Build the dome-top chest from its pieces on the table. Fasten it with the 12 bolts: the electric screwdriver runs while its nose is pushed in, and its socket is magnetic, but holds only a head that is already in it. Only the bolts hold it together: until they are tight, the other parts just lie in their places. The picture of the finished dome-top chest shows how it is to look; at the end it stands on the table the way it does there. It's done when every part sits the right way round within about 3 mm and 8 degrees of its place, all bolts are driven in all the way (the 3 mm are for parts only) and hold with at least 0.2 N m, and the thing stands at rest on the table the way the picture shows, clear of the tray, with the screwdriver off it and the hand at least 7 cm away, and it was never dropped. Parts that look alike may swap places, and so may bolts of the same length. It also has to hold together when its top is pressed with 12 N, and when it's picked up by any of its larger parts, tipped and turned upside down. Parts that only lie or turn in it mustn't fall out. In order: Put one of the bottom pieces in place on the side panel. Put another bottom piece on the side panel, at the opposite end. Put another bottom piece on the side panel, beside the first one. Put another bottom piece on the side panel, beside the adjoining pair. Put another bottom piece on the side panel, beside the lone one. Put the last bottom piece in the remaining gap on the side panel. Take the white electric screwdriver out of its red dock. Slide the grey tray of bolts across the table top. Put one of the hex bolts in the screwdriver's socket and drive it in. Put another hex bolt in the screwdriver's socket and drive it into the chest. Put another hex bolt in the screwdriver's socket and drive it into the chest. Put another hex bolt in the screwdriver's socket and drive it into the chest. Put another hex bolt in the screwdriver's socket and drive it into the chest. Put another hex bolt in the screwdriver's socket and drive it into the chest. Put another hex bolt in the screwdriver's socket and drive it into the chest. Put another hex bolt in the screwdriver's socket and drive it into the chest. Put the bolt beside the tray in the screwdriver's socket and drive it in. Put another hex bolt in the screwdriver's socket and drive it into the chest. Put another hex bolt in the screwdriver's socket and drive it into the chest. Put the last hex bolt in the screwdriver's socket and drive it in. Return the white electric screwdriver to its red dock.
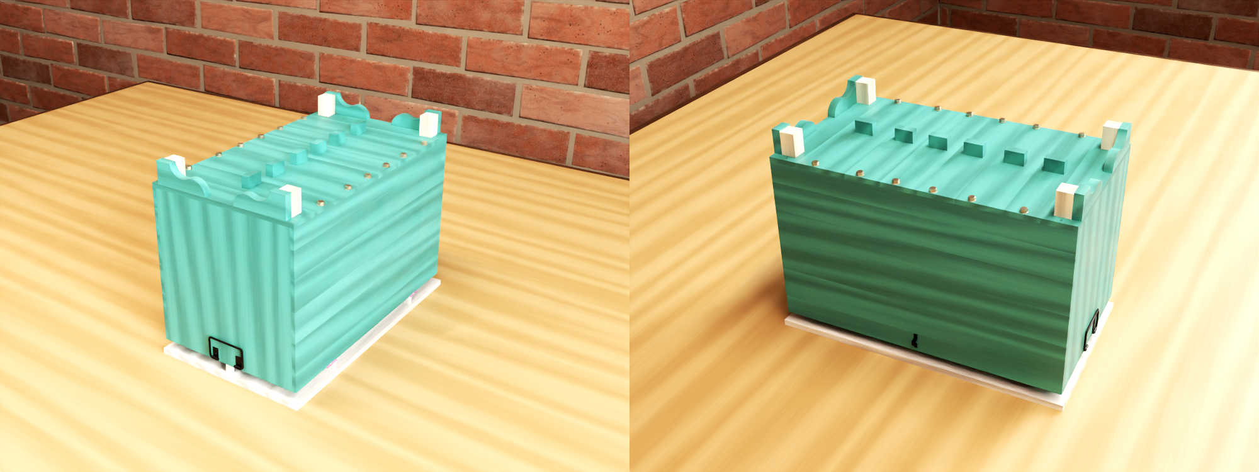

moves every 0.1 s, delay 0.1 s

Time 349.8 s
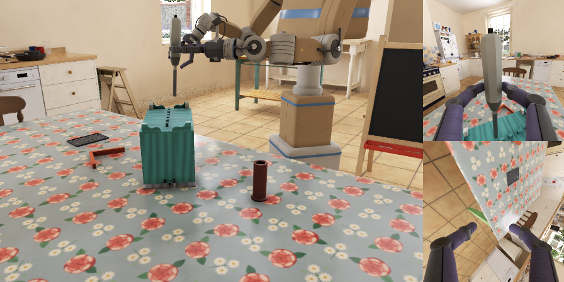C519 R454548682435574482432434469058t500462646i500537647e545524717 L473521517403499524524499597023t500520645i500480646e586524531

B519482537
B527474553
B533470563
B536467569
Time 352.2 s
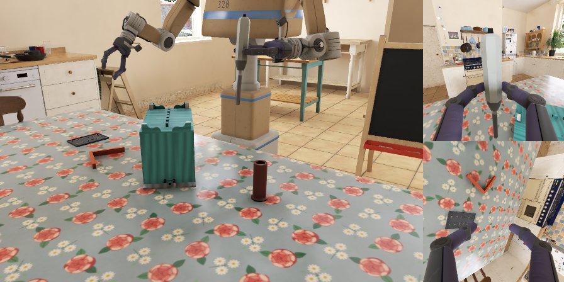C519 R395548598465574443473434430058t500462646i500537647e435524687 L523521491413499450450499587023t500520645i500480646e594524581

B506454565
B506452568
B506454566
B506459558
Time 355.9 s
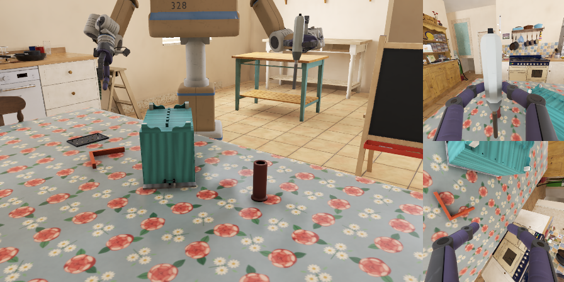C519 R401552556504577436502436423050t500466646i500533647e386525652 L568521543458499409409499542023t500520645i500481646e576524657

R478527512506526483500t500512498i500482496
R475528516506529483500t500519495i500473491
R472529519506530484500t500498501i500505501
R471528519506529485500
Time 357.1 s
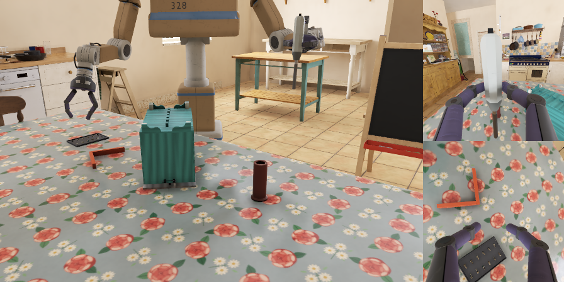C519 R367589578489591461402483488046t500469646i500531647e391532665 L568521543458499409409499542023t500520645i500481646e576524657

R471529521503533491500e494498499 Li500539478
R473529521502533492500
R474528520502534494500
R476527518502534494500
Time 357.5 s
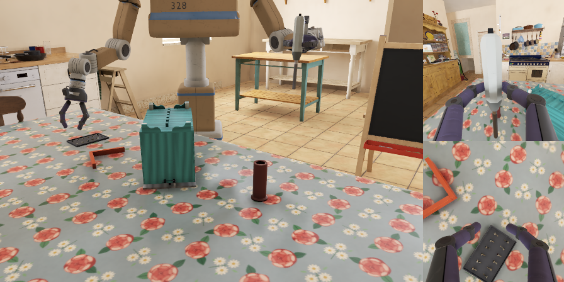C519 R357600585485594469404494528046t500469646i500531647e389532665 L568521543458499409409499542023t500520645i500481646e576524657

R480525514502531495500
R484525511501528496500
R490521507501520498500
R496516503500511500500
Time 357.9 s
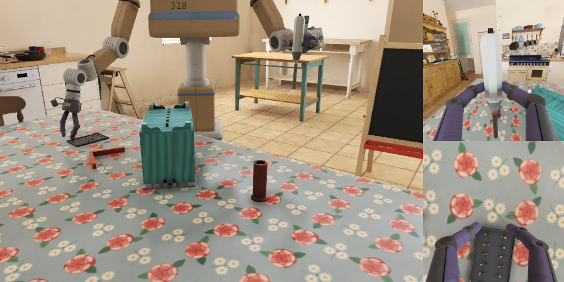C519 R349612591481596479426500567046t500469646i500531647e388529658 L568521543458499409409499542023t500520645i500481646e576524657

R500508502
R501502501500501500500
R501499501500500500500
R500498501
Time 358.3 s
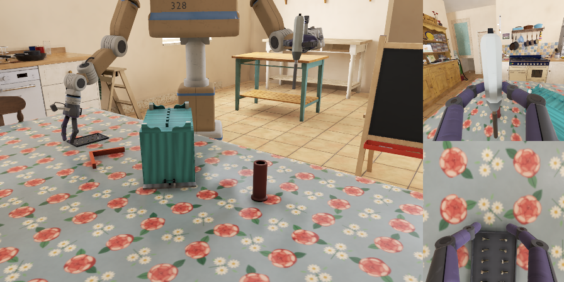C519 R349615591480596480429500570046t500469646i500531647e388527656 L568521543458499409409499542023t500520645i500481646e576524657

hold
hold
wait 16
R500500502
R500502502
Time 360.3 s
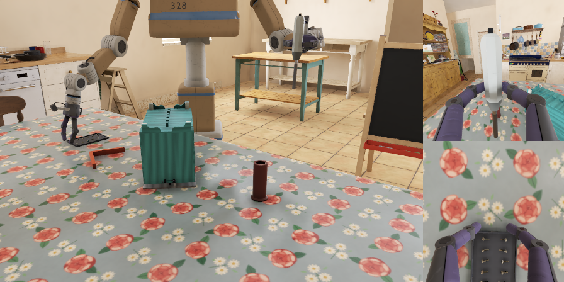C519 R349615591480596480428500570046t500469646i500531647e388528656 L568521543458499409409499542023t500520645i500481646e576524657

R500504502
R500504501
R500504501
R500503501
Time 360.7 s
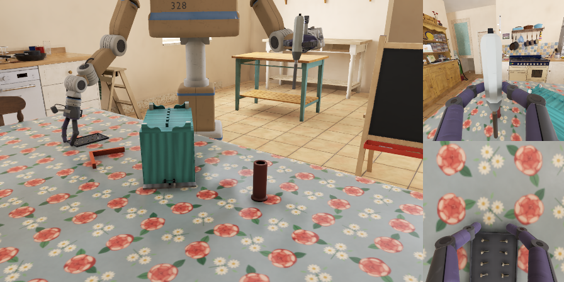C519 R349617591480596480428500570046t500469646i500531647e388527655 L568521543458499409409499542023t500520645i500481646e576524657

R500502502
R500501502
R500498502
hold
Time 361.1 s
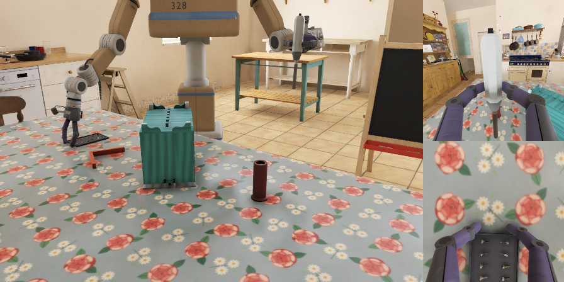C519 R349618591480596480428500570046t500469646i500531646e387526653 L568521543458499409409499542023t500520645i500481646e576524657

hold
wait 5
R500499501
R500501501
R501502502
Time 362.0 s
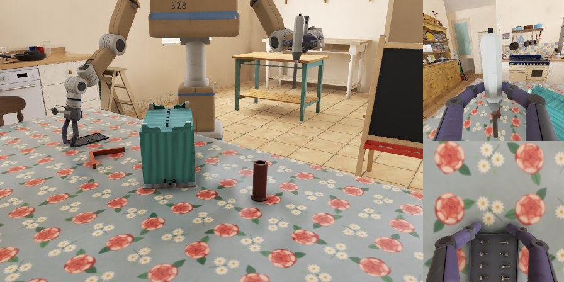C519 R349618591480596480428500570046t500469646i500531646e387526653 L568521543458499409409499542023t500520645i500481646e576524657

R501503502i500499500
R502502503
R503502505t500499500
R504502506i500498501
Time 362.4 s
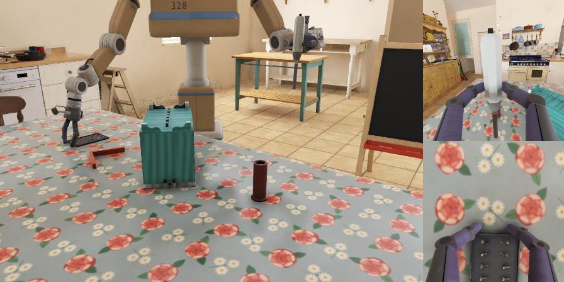C519 R349618591480596480428500570046t500469646i500532646e388526654 L568521543458499409409499542023t500520645i500481646e576524657

R506503508
R508503510t500499500
R511503512t500499500
R512503514501500499500
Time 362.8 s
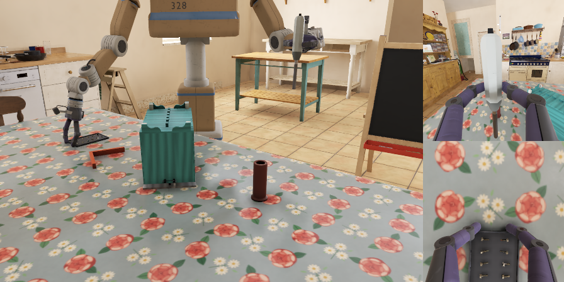C519 R351618592479596480428499570045t500469646i500530646e389528656 L568521543458499409409499542023t500520645i500481646e576524657

R514504517
R517504519
R520506522
R522507524i500501500
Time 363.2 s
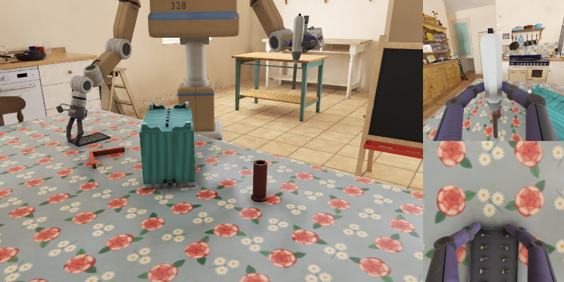C519 R354618595478595479428499570045t500468646i500529646e394532664 L568521543458499409409499542023t500520645i500481646e576524657

R522506523i500502501
R521506523i500503501
R520506523
R520505523t500500501i500503501
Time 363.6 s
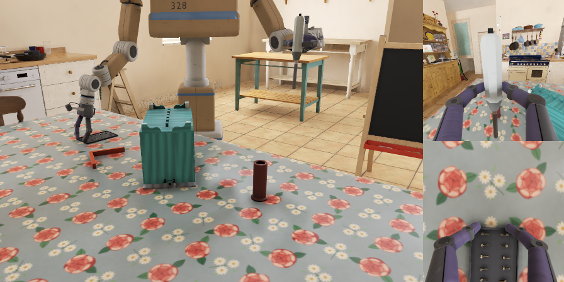C519 R360618601479595479428499570045t500468646i500529646e398535670 L568521543458499409409499542023t500520645i500481646e576524657

R520505522
R520505521i500504501
R519505521
R518505521
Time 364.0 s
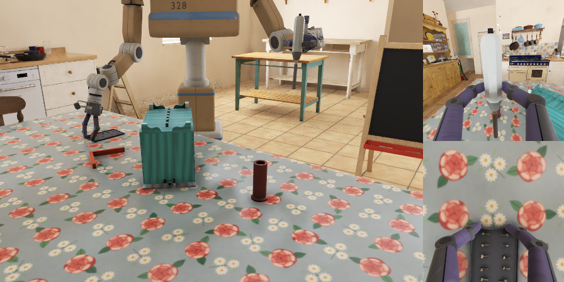C519 R367618608479595479428500570045t500469646i500530646e403537680 L568521543458499409409499542023t500520645i500481646e576524657

R517505520t500499500
R515505518
R514505516i500504501
R512505515t500498500
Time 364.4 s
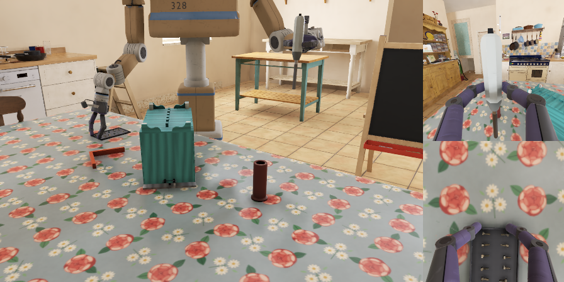C519 R371618614479595479428499570045t500469646i500530646e406538685 L568521543458499409409499542023t500520645i500481646e576524657

R511504514
R510504513
R508505511
R507504509
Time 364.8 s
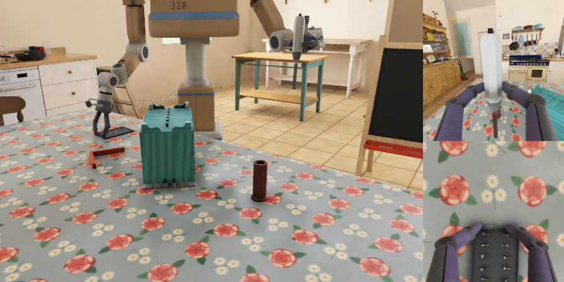C519 R374618616479596479428499570045t500469646i500531646e407538688 L568521543458499409409499542023t500520645i500481646e576524657

Rt500498500
R506505508
R506505508
hold
hold
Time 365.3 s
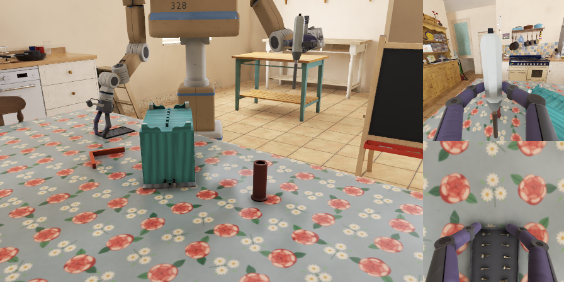C519 R374617617478595479428499570046t500469646i500531646e407538689 L568521543458499409409499542023t500520645i500481646e576524657

hold
Rt500497501
hold
Re546495471
hold
Rt500499500
Ri500502501
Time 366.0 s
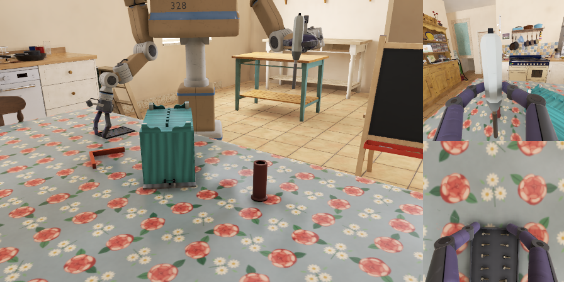C519 R375617617479595479428500569050t500467647i500533647e419537682 L568521543458499409409499542023t500520645i500481646e576524657

Rt500505499i500494499
Rt500509498i500488497
Rt500514497i500482496
Ri500483496
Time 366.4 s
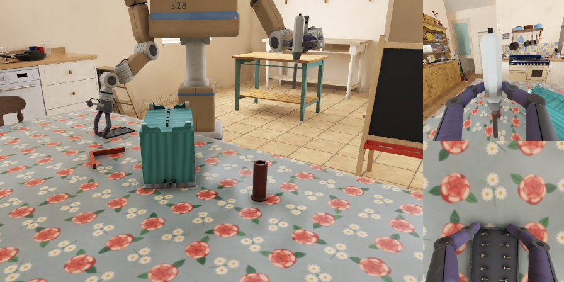C519 R374618617478595479428499570044t500470646i500531646e419537682 L568521543458499409409499542023t500520645i500481646e576524657

Rt500506499i500490498
Rt500499500i500499500
Rt500496501i500504501
Rt500495501i500506502
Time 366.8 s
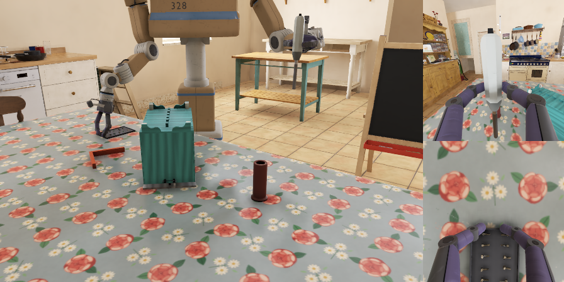C519 R375618617479596479428499570025t500477644i500519644e419537682 L568521543458499409409499542023t500520645i500481646e576524657

Rt500494501i500507502
Rt500494502i500508503
Rt500494502i500509502
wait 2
Ri500508502
Rt500495501
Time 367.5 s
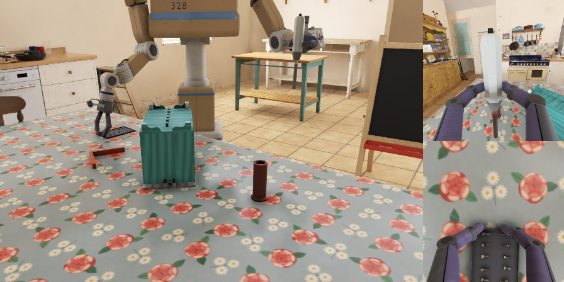C519 R375618617479596479428499570032t500473645i500522645e419537682 L568521543458499409409499542023t500520645i500481646e576524657

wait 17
R502498505
R500490503
R497480498500499499500i500505501
R492472493499497500500
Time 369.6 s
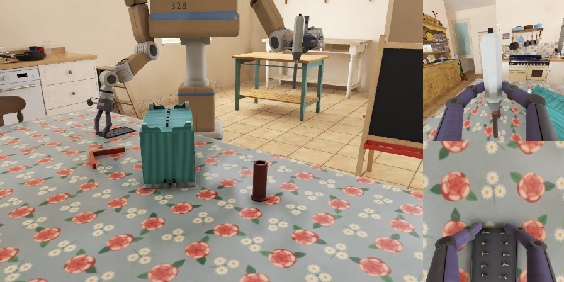C519 R375614617480596480428500569042t500470646i500528646e419537683 L568521543458499409409499542023t500520645i500481646e576524657

R490465488498493501500t500499500i500502500
R489459482497488502500i500502500
R493456477495484503500
R497455473494481504500
